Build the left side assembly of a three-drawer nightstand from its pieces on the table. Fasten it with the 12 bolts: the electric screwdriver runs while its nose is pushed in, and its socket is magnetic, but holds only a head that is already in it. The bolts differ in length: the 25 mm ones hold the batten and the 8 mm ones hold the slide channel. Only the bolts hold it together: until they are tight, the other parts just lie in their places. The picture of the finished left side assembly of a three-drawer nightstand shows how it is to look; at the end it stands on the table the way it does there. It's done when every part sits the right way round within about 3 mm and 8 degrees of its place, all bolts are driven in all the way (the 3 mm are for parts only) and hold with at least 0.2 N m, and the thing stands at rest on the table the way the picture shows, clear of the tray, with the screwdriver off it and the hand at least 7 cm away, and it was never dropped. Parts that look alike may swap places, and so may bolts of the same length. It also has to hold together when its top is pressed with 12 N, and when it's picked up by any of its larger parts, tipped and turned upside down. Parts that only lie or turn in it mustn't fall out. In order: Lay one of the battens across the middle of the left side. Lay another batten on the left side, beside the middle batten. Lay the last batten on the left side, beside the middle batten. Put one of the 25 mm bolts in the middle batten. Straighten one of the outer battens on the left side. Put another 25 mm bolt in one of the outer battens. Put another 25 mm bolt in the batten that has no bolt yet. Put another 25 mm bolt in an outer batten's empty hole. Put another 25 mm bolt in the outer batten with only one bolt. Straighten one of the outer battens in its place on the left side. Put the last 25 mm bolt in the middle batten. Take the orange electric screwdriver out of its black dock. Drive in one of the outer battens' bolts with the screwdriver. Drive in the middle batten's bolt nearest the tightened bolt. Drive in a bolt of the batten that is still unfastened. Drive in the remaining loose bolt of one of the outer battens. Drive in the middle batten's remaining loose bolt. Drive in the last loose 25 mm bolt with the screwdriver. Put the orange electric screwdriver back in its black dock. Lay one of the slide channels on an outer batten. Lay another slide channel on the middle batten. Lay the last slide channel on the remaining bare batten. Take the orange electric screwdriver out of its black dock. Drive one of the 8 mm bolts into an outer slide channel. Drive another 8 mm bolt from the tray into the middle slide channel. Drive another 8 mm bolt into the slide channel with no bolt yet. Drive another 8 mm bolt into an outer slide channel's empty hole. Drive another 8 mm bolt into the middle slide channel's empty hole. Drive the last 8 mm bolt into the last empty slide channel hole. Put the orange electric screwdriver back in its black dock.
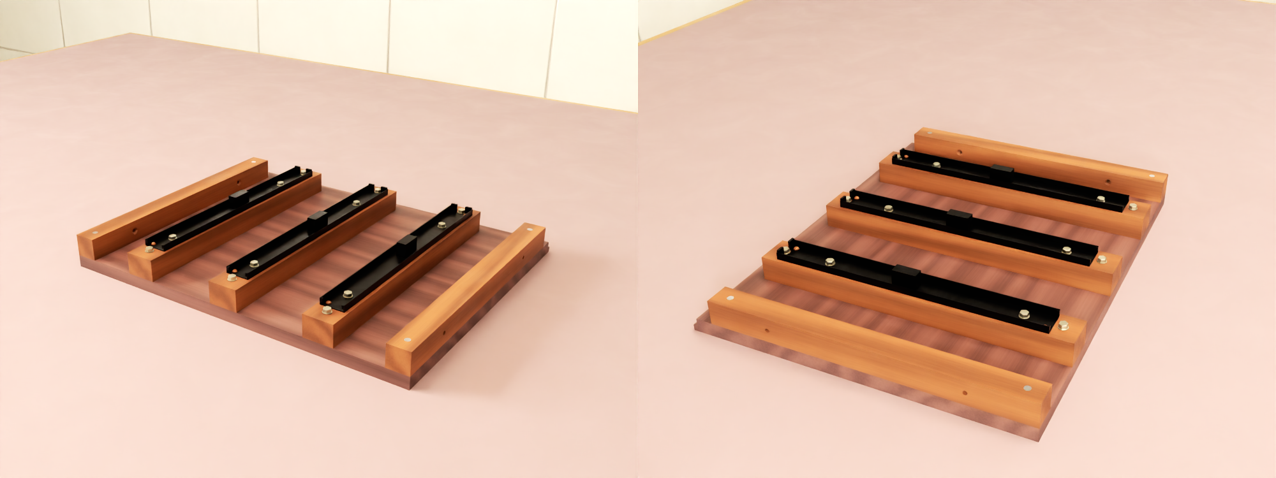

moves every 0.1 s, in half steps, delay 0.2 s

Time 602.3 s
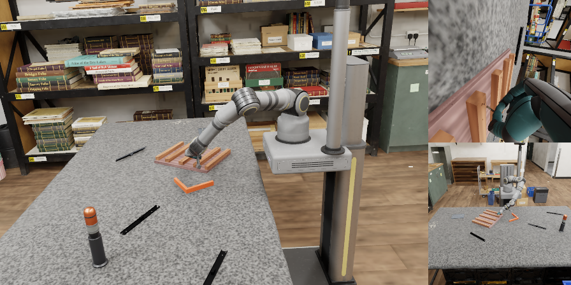C522 R466673646539564566414500551000t515533590i516544591m506537558e520588572

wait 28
R500502502
R500504502
R500506502
R500508502
hold
R500506502
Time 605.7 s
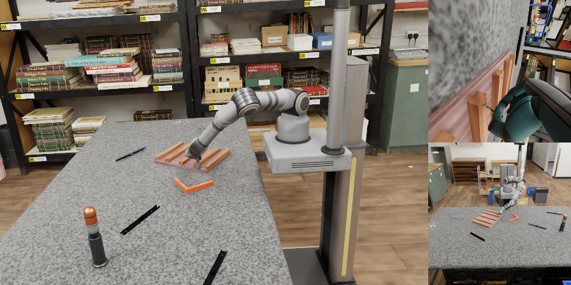C522 R466674646539564566414500551000t515533590i516544591m506537558e520589572

R500506502
hold
R500504502
hold
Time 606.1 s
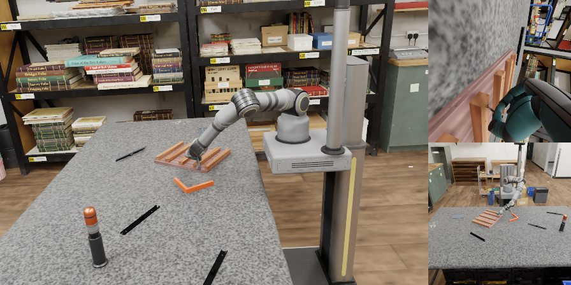C522 R466675646539564566414500551000t515533590i516544591m506537558e519590572

hold
hold
hold
hold
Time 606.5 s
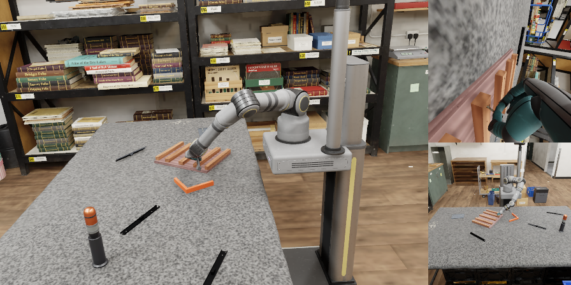C522 R466675646539564566414500551000t515533590i516544591m506537558e519590572

hold
hold
hold
hold
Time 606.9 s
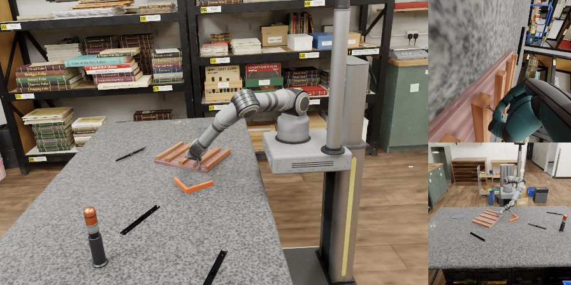C522 R466675646539564566414500551000t515533590i516544591m506537558e519590572

hold
hold
hold
hold
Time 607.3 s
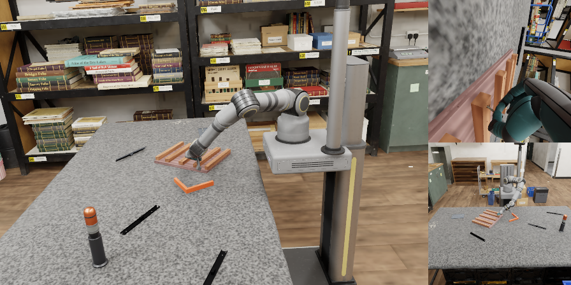C522 R466675646539564566414500551000t515533590i516544591m506537558e519590572

hold
hold
hold
hold
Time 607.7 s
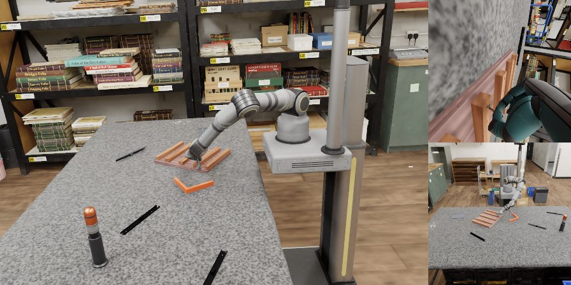C522 R466675646539564566414500551000t515534590i516544591m506537558e519590572

hold
hold
hold
hold
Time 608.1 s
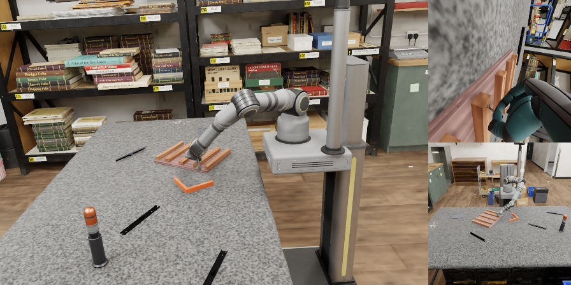C522 R466675646539564566414500551000t515534590i516544591m506537558e519590572

R498500500
hold
R500502498
R500502498
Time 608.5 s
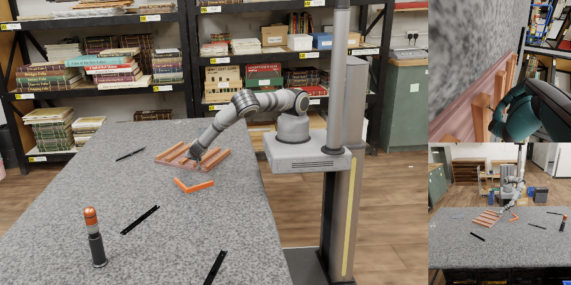C522 R466675646539564566414500551000t515534590i516544591m506537558e519590572

R500502498
R498502498
R498502498
R500502498
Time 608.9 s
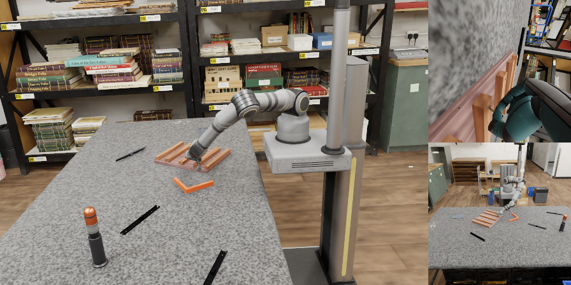C522 R466676646539564566414500551000t515534590i516544591m506537558e519590572

hold
hold
hold
hold
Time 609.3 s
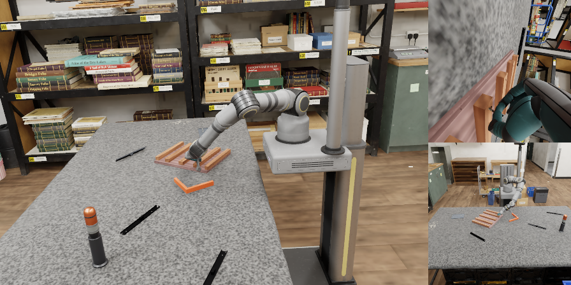C522 R466676645539564566414500551000t515534590i516544591m506537558e519591572

hold
hold
hold
hold
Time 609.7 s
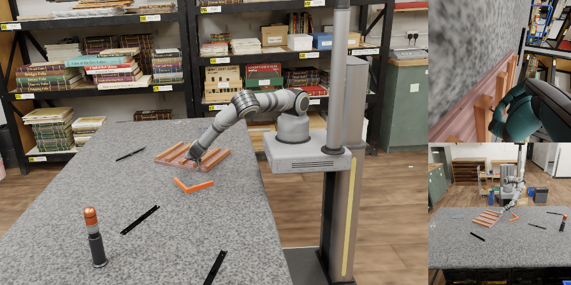C522 R466676645539564566414500551000t515534590i516544591m506537558e519591572

hold
hold
hold
hold
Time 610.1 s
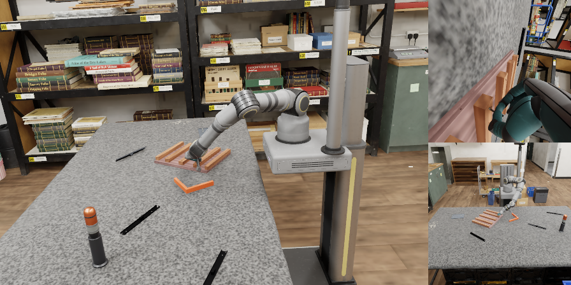C522 R466676645539564566414500551000t515534590i516544591m506537558e519591572

hold
hold
hold
hold
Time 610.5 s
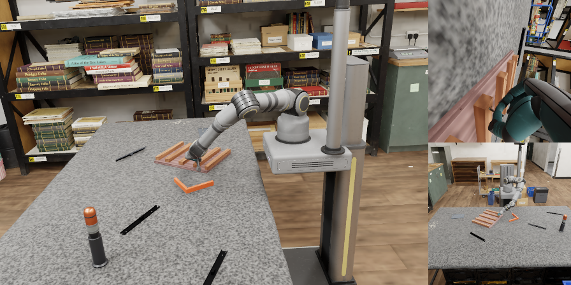C522 R466676645539564566414500551000t515534590i516544591m506537558e519591572

hold
hold
hold
R498500500
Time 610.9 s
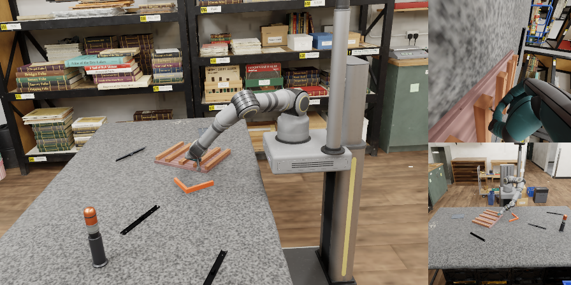C522 R466676645539564566414500551000t515534590i516544591m506537558e519591572

hold
R498502498
R498502498
R498502496
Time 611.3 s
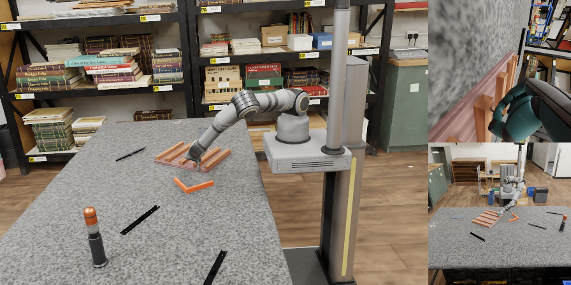C522 R466676645539564566414500551000t515534590i516544591m506537558e519591572

hold
R498500498
hold
R498500500
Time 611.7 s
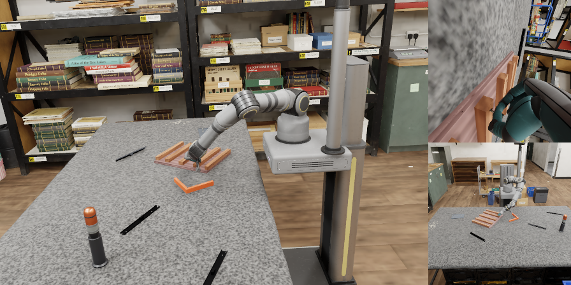C522 R466677645539564566414500551000t515534590i516544591m506537558e519591572

hold
hold
hold
hold
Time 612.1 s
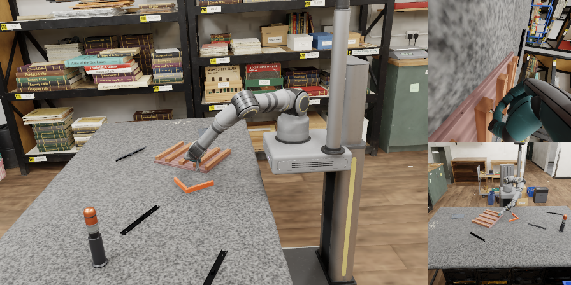C522 R465677644539564566414500551000t515534590i516544591m506537558e519591572

hold
hold
Rt500501500
Rt501500500i500499500
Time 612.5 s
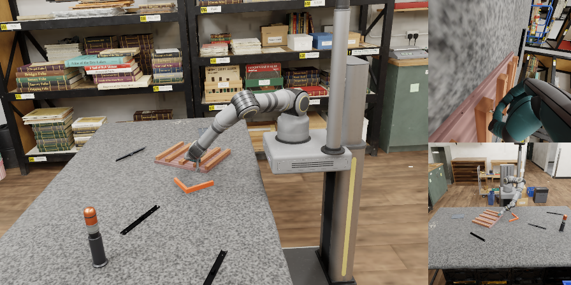C522 R465677644539564566414500551000t515534590i516544591m506537558e519591572

Rt500499500i500501500
Rt500498500i500502500
Rt500497500i500503500
Rt500496500i499506500m500500502
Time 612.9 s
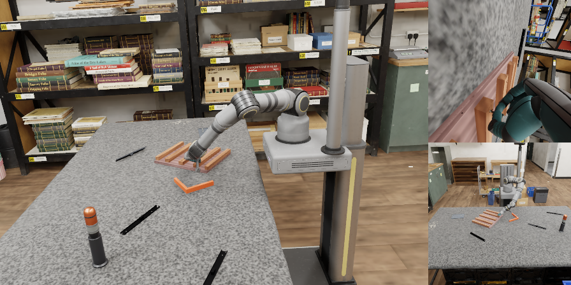C522 R465677644539564566414500551000t515533590i516544591m506537558e519591572

Rm500500503
Rt499497500m500500503
Rm499500502
Ri500501500m499500502
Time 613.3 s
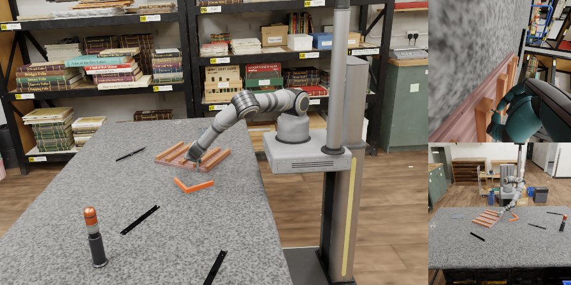C522 R465677644539564566414500551001t515529590i515550591m506537560e519591572

hold
hold
hold
hold
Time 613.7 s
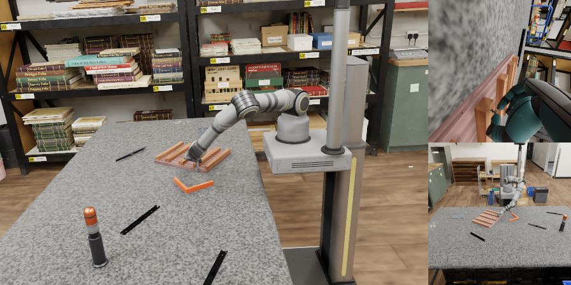C522 R465677644539564566414500551003t514528590i515551591m505537562e519591572

hold
hold
hold
hold
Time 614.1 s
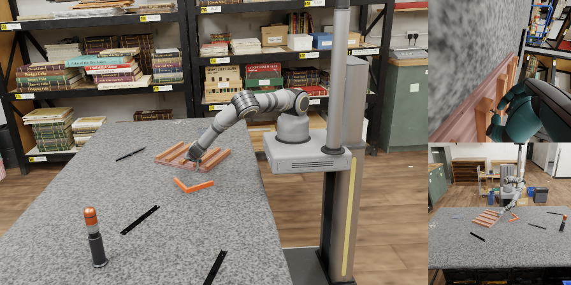C522 R465677644539564566414500551004t514528590i515551591m505537562e519591572

hold
hold
hold
hold
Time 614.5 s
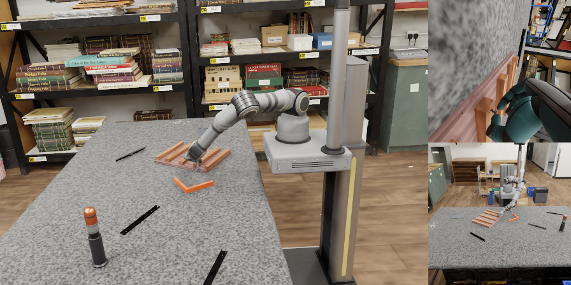C522 R465677644539564566414500551004t514528590i515551591m505537562e519591572

hold
hold
hold
hold
